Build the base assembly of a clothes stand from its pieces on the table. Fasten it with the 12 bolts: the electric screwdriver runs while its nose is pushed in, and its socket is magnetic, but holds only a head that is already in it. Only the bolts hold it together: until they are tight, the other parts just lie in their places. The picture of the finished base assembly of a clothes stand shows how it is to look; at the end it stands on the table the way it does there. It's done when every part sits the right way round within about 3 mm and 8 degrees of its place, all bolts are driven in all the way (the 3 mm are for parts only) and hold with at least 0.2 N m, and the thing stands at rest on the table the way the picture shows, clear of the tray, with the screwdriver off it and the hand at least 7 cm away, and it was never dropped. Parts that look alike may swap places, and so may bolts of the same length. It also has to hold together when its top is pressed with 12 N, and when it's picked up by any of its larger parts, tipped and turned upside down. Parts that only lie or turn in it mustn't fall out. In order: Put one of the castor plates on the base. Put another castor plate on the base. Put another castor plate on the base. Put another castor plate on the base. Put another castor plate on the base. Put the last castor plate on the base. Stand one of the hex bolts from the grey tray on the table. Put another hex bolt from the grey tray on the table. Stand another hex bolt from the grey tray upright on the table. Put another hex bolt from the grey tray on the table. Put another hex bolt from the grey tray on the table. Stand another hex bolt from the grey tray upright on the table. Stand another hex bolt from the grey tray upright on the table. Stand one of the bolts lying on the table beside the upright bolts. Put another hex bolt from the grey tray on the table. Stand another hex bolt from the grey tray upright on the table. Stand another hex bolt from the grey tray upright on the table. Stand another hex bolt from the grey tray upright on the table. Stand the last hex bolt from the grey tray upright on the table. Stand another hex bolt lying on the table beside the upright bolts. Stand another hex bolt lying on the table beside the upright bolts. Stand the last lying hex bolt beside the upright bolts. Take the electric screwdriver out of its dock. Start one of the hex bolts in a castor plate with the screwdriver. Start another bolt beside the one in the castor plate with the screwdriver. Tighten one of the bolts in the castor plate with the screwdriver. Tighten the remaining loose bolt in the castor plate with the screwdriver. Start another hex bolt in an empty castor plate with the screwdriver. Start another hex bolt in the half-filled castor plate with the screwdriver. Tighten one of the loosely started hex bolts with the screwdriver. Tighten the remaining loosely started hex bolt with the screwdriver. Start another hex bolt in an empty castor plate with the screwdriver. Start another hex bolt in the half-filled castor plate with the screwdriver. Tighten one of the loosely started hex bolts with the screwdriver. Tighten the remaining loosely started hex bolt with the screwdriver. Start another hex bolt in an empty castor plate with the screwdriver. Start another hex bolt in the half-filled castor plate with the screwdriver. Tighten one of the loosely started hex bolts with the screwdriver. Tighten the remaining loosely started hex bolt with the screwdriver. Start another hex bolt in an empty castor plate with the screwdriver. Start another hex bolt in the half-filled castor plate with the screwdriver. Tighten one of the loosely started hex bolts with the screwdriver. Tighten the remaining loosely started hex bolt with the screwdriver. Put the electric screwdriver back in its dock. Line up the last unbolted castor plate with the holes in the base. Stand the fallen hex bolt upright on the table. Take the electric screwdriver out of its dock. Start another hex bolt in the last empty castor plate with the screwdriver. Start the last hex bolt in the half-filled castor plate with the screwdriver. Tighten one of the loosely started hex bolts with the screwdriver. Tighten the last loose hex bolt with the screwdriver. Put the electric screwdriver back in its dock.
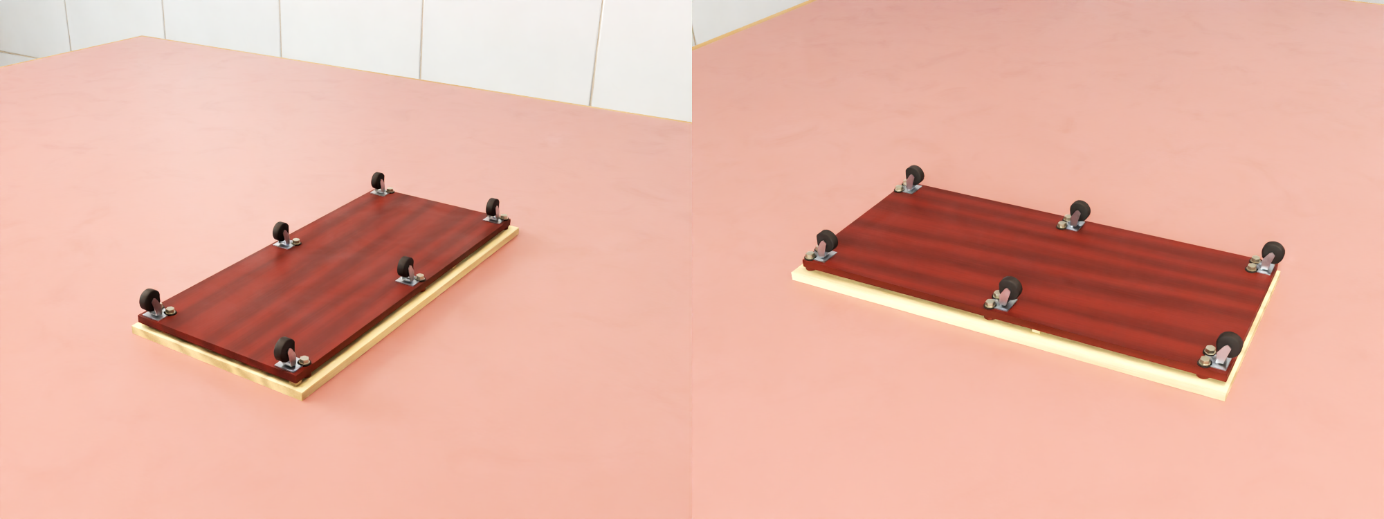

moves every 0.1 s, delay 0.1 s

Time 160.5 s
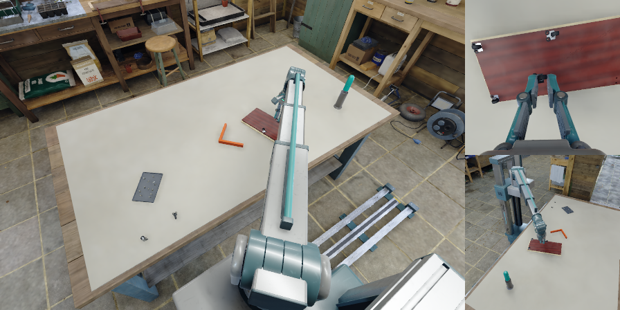C552 R562702471477596483434497575014e567643452

R510520540483501518500
R507522529487501514500
R504522518492501509500
R502517509495501505500
hold
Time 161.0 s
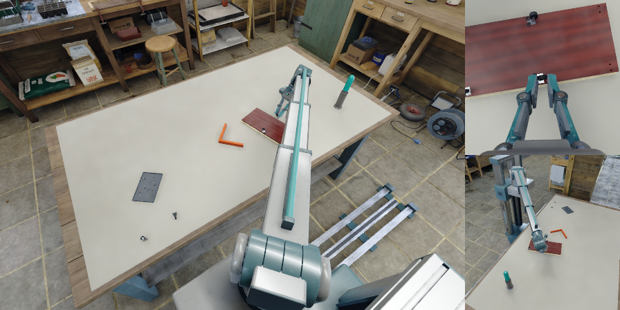C552 R565710485457583465435499576014e582657479

R500504501499500501500
hold
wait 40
R500501500
R500505500501500500500
R500510499
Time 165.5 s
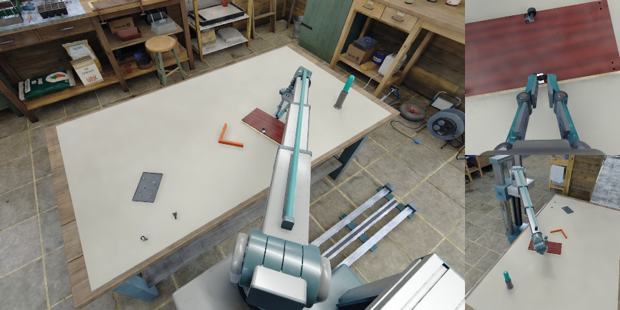C552 R565711485456582464435499576014e583660481

R500512498502500500500
R500509498
R500505499
hold
R500501500
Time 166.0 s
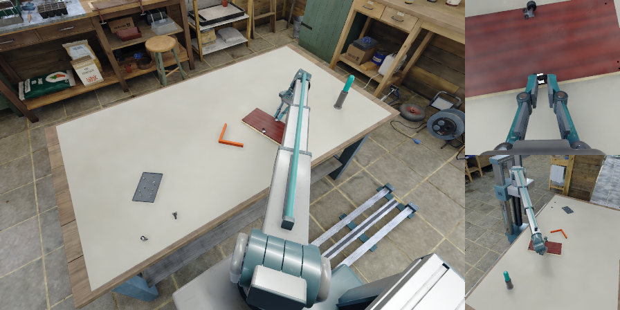C552 R565715485456583466435497576014e583662480

hold
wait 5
R500502500
R500504500
R500506500
R500500500
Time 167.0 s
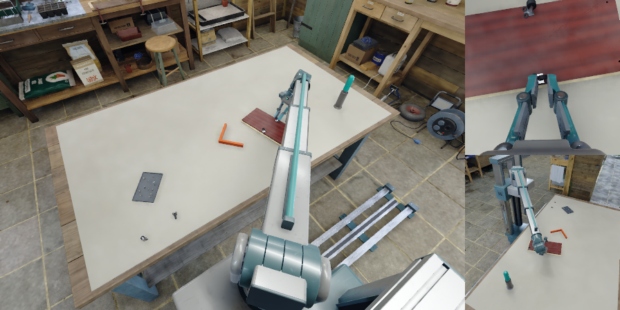C552 R565715485456583466435497576014e583663480

hold
hold
hold
hold
hold
hold
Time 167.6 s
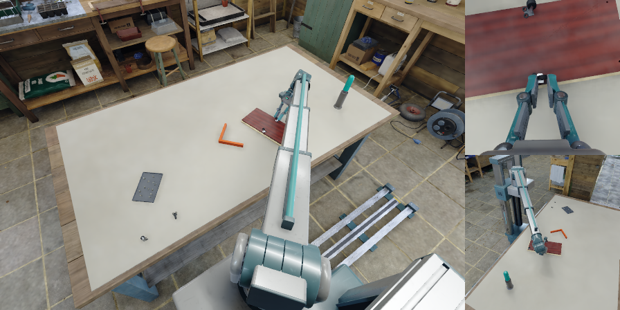C552 R565715485456583466435497576014e583663480

hold
hold
hold
hold
hold
hold
R500500501500500499500
R500500501500500498500
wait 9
R500500500500500500514
R500500500500500500510
hold
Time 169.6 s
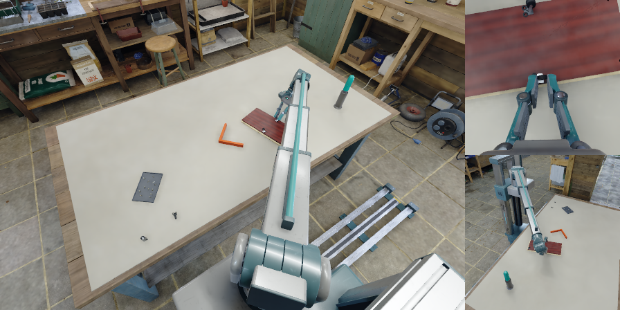C552 R565715485457584466435498576014e583663480

hold
hold
hold
R500500500500500500506
R500498500
R500495500
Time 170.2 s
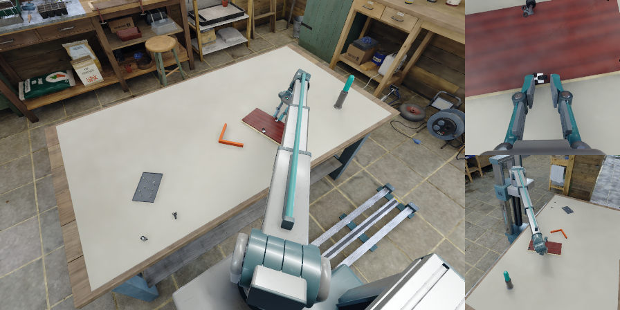C552 R565715485457584466435498576024e583663480

R500491500
R500488500
R500489500
hold
hold
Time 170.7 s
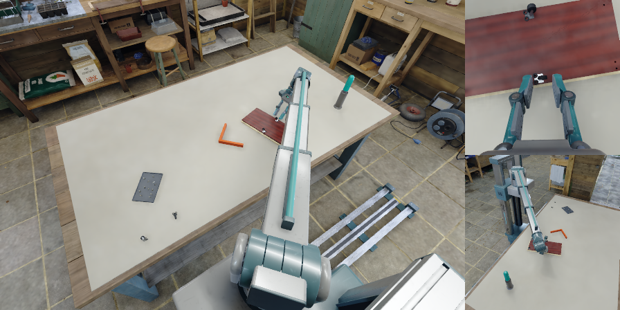C552 R565712485457584466435498576030e583660480

hold
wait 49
R500496499
R497487497499502499500
R492479490498505497500
R482474479496509495500
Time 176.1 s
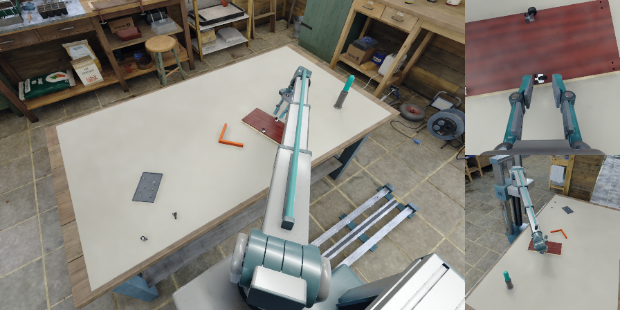C552 R565710485457584466436499577030e583658480

R472476467494513492500
R464481457491517490500
R459487452490520489503
R456491449489522488500
R455495449489523487500
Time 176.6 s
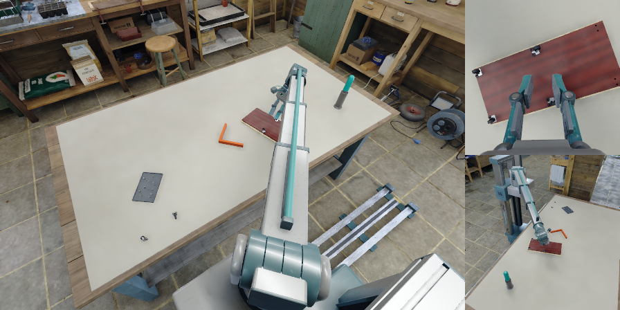C552 R555702473460585466451512586030e571650467

R454496449488524486494
R453497449488525486500
R452497448487526485500
R452497447487527485500
R452498448486528484500
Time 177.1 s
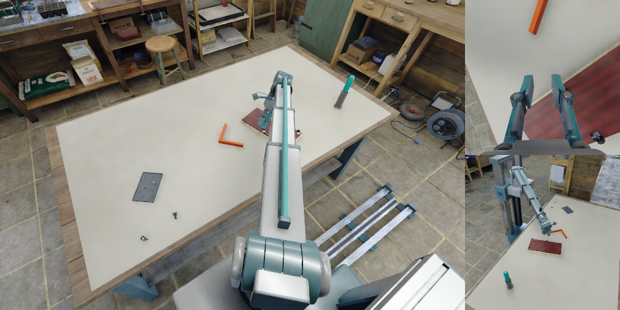C552 R536700452466587465485532594028e552647448

R452499448486529484500
R451500447486529484500
R452500445486529483500
R452500444486529483500
R453500444485530483500
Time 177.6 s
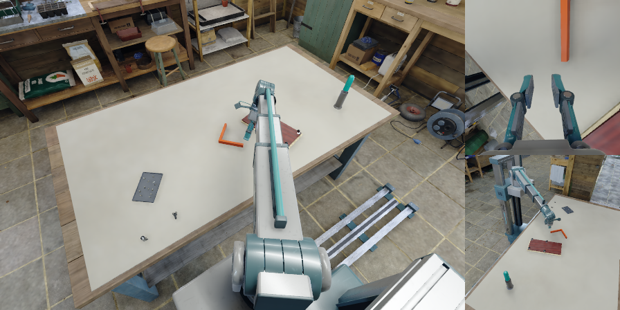C552 R517699431471587461529547583028e533646429

R454501445485530483500
R455501446485530483500
R454501446486530483500
R453502446486530484500
R452502446486530484500
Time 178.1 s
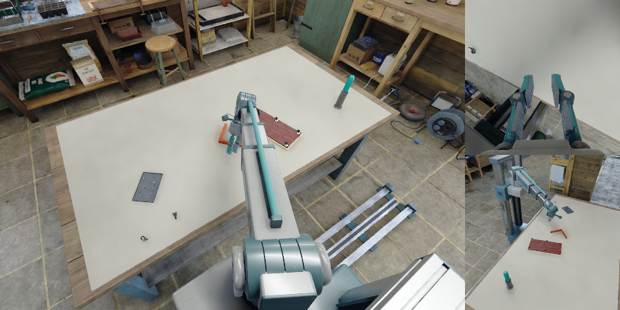C552 R499700410475586455569548554028e515646411

R452503447486529484500
R453503447486529484500
R454503447486528484500
R454502447487527485500
R454503448487526486500
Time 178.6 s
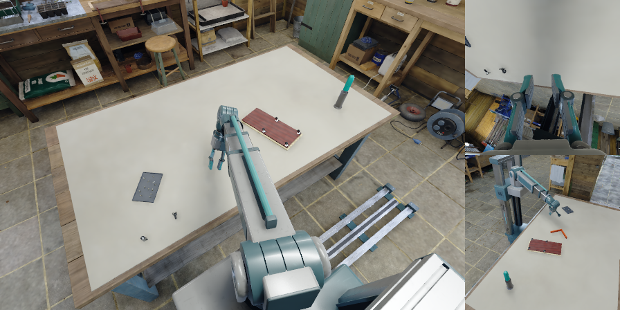C552 R480701389476583449593535514028e499648394

R453504448488526486500
R453506449488525487500
R453508449489523487500
R455511452489521489500
R461517457491519490500
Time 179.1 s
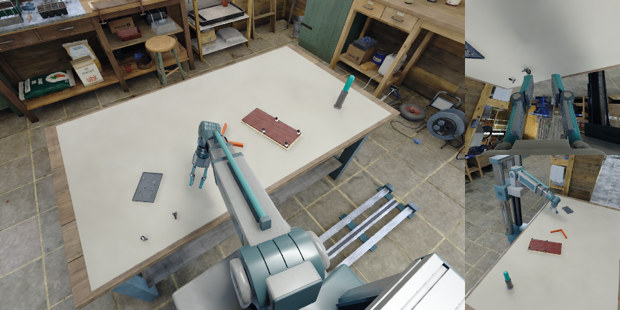C552 R462703368474579445596515477028e486651377

R469522465492516492500
R476525474494513493500
R482523482495510495500
R489516490
hold
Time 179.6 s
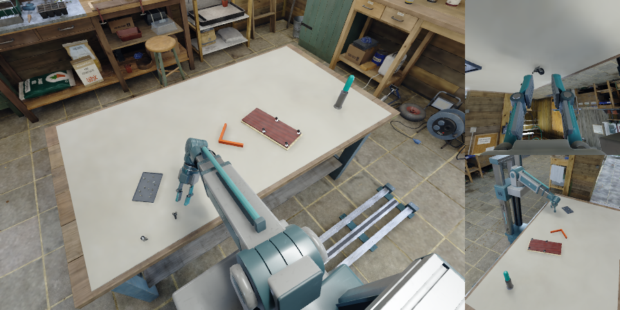C552 R450711355471577443590501456028e477659366

hold
hold
hold
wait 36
B500497500
B500487500
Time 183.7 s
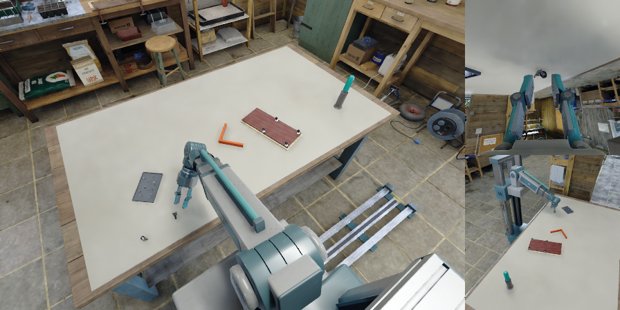C552 R448713353471576442589499454028e476661365

B500474500
B500460500
B499448500
B499440500
B500436500
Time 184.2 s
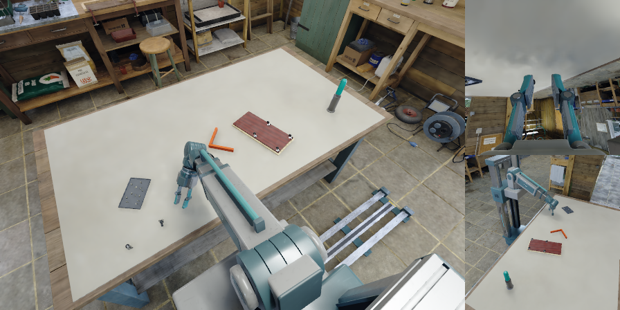C552 R448714359471576443588499453028e473662369

B500436500
B500438499
B500444499
B500453500
B500465500
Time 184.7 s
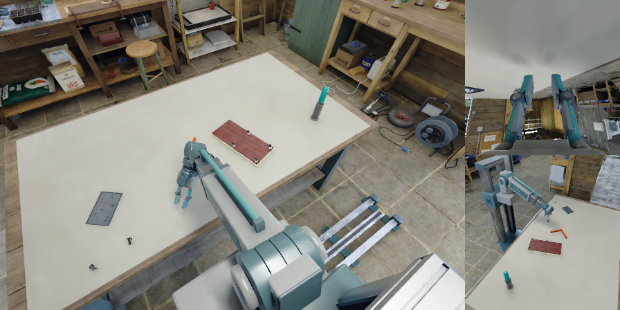C552 R450715358471576442589499454028e476662368

B500479500
hold
hold
hold
hold
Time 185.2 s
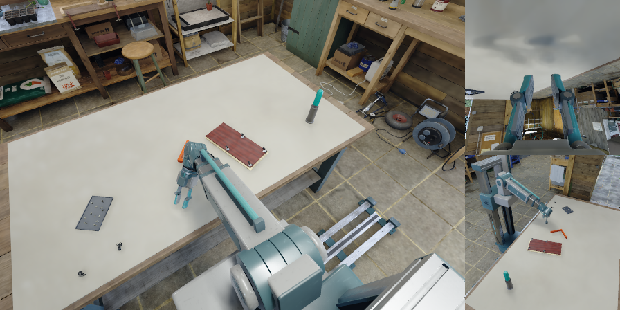C552 R447713354470576442588499453028e475661366

hold
hold
hold
hold
hold
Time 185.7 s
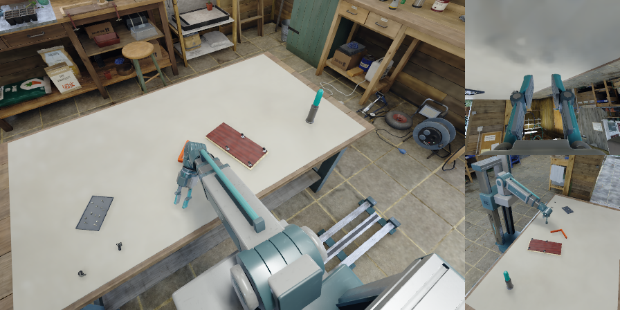C552 R447713354470576442588499453028e475661366

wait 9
R499500499500499500500
R496500495501493499500
R492500491503486499500
R487499487505478498500
R484499485506472498500
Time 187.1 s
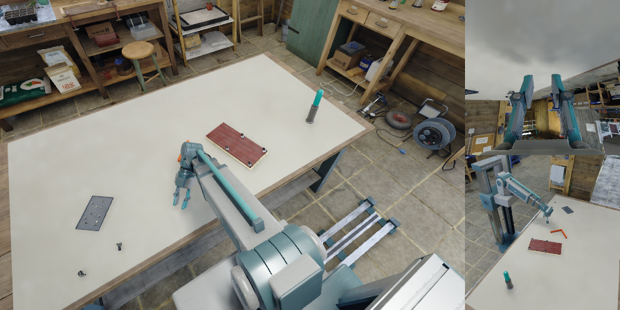C552 R446714352476577441592499461028e473661365

R481499482508465498500
R480500481509461499500
R479500481509457500500
R479499482509456501500
R480500483508455502500
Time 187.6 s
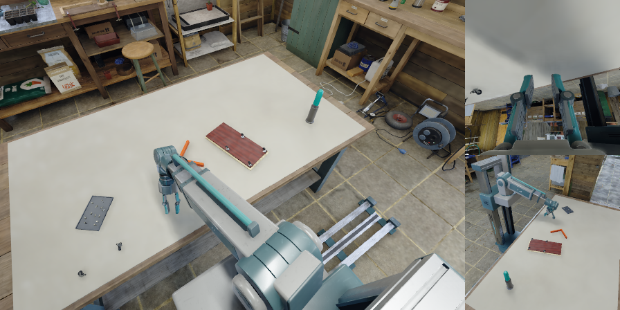C552 R439713345505584446600499509028e454658359

R480500484508455503500
R480499485507454504500
R480499485506454504500
R481499485505454504500
R481499485504454504500
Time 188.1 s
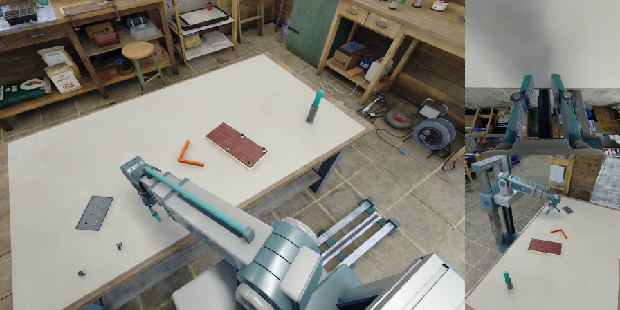C552 R431713339530589466575500566028e435656345

R481499485502454503500
R481499484501454503500
R481500484500454501500
R481499484500454501500
R482499485500454499500
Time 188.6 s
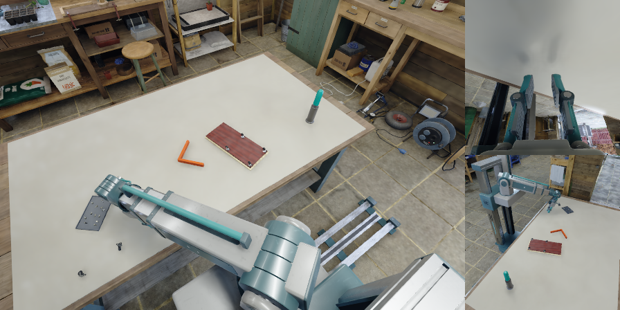C552 R423713333540591491522500597028e423654329

R482499485500454498500
R483499486501454496500
R482499486502454495500
R481498485503454493500
R480498485504455493500
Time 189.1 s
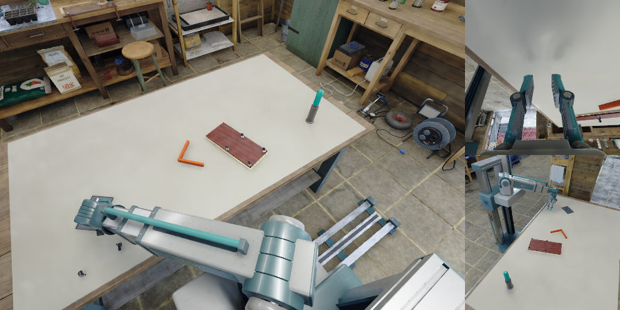C552 R416712328541589518461500592028e416655312

R480498484506455492500
R480499484508455492500
R479499484510455492500
R478499484512456493500
R477499483513456495500
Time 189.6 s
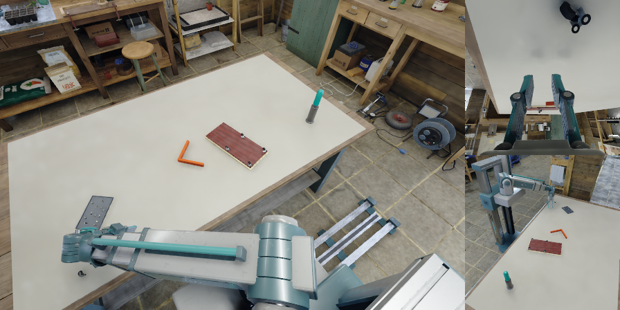C552 R408712322530582548415501552028e414657292

R476500483514457496500
R476500483514459497500
R477501484514462499500
R478502484513466500500
R480502485512470501500
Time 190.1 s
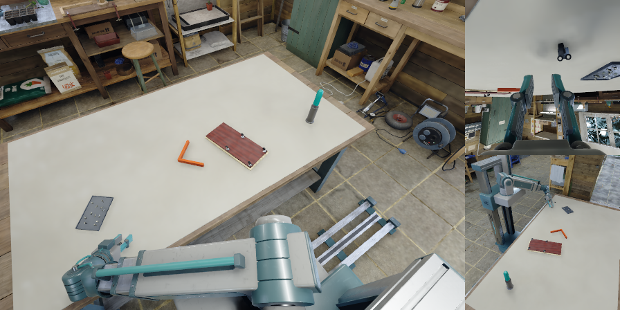C552 R399712316500570572400501499028e421662276

R483503487510476502500
R487505489508481502500
R492511493505487502500
R496514496
R498513499501496501500
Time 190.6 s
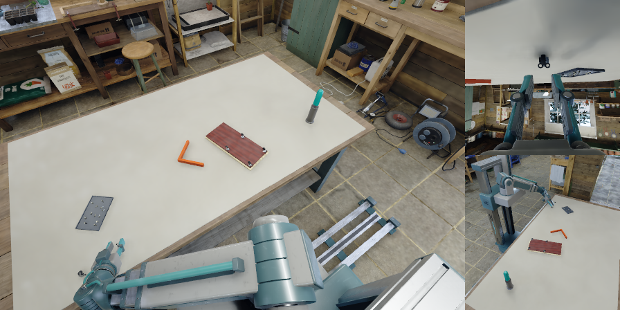C552 R393714311477560576405501470028e429668269

hold
hold
hold
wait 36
R500500500500500500486
R500502499
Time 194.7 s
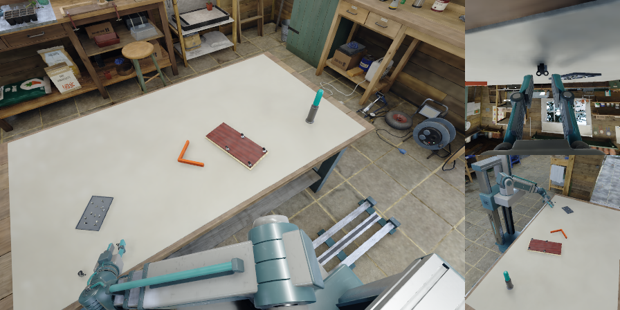C552 R393717311475560576405501468028e430671269

R501504499
R501505498
R500505498
R500505498
R500506499
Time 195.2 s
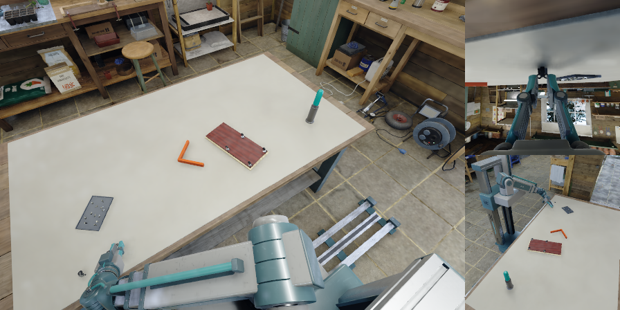C552 R393718311475560576405501468014e430672268

R500505499
hold
R500502500
R500502500
R500502500
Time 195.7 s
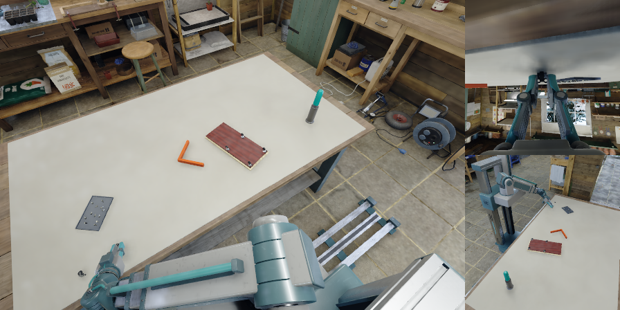C552 R393719310475560576405501468014e429674268

R500502500
R500502500
R500502500
R500502500
R500502500
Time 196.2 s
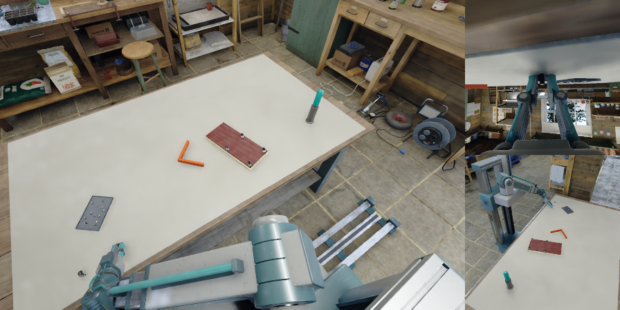C552 R393720310475560576405501468014e429674268

R500503500
R500500500
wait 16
R500500501
hold
hold
hold
hold
hold
hold
hold
hold
hold
R500500500500500500486
hold
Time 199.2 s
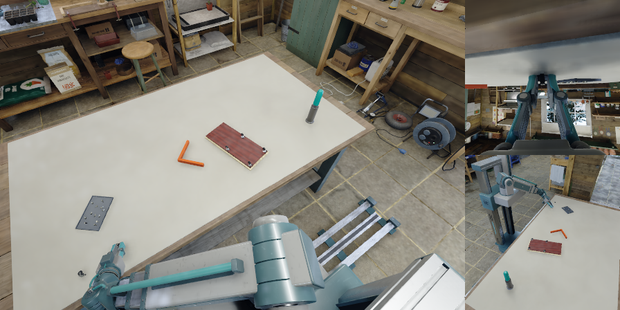C552 R393720311475560576405501468014e429674268

hold
hold
hold
hold
hold
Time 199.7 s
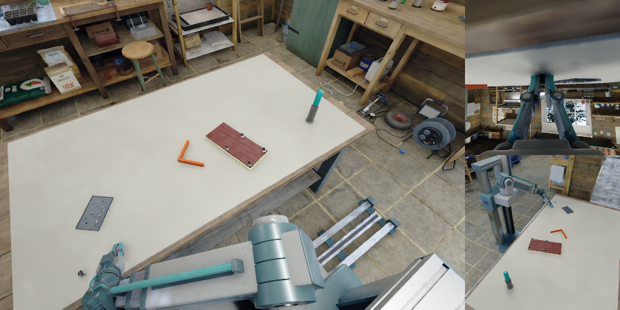C552 R393720311475560576405501468007e429674268

R500498500
R500495500
R500491500
R500488501
R500485501
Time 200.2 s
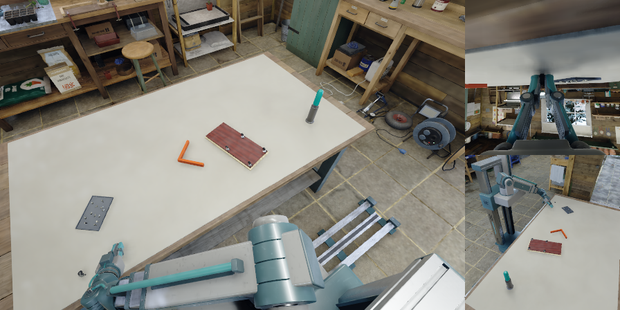C552 R393719311475560576405501468007e429673268

R500484501
R500487500
hold
hold
hold
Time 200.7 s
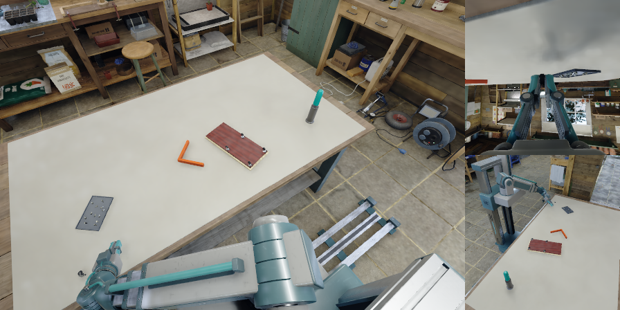C552 R393714311475560576405501468007e430669269

R500500500
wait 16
R500499501
R502493505499502501500
R505484511498505503500
R511476522497510505500
R517472533495514507500
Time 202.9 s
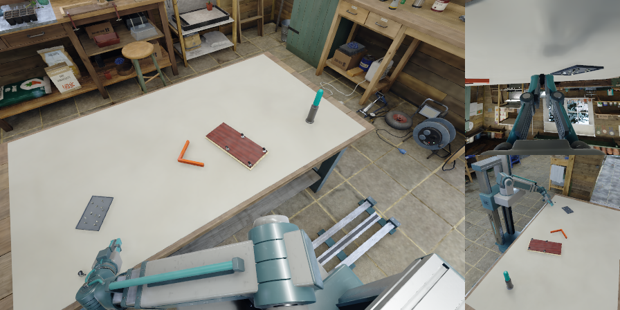C552 R394711313476560576404499471007e430667270

R524475546494518509500
R530481555493522511500
R534488561492524513500
R535492563492526514500
R535495563491527514500
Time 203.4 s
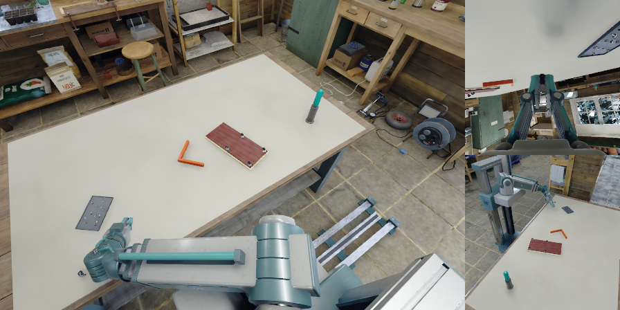C552 R404703332487565575401484497007e434658284

R534496562491528514500
R534496561490529515500
R533497561490530515500
R534497562490531516500
R534498564489532516500
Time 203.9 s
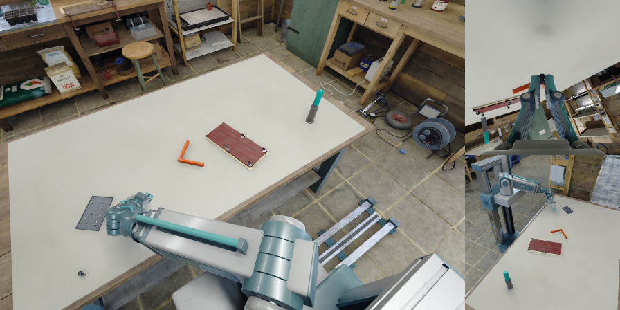C552 R418702356501574568413467537007e439653306

R534499564489532516500
R532499563489532516500
R532500562489532517500
R532500563489532517500
R533501563489532517500
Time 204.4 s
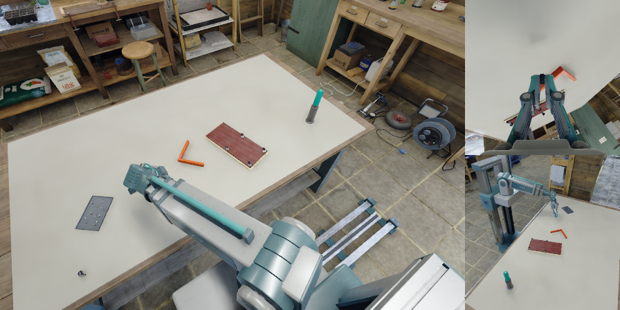C552 R431701380510585553446460574007e444648332

R532501563489532516500
R533501563489532516500
R533502563489532516500
R534502564490531516500
R534501563490530515500
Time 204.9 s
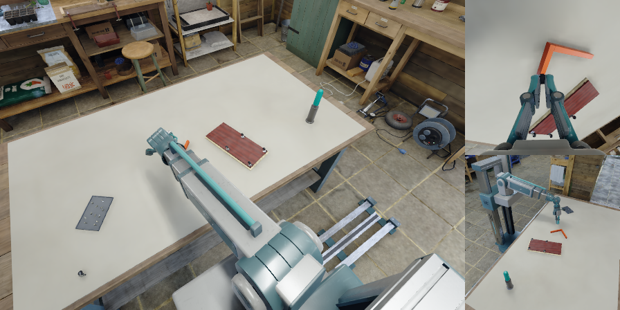C552 R444702405508593535493466594007e453645362

R534501563490529515500
R534502563490528514500
R534503564491527514500
R533504564491526513500
R531505561492524512500
